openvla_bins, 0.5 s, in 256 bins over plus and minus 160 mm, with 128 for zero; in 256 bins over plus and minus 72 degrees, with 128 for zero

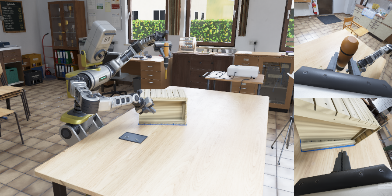R 41 82 1569, 60 38 71, 76 -55 -34, 2. L 122 -265 1553, 21 73 -65, -97 7 -23, 30. Base. Camera 662, 0 -96 -29

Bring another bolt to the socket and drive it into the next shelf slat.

150 47 140 197 152 150 1 128 128 128 128 128 128 1 128 128 128
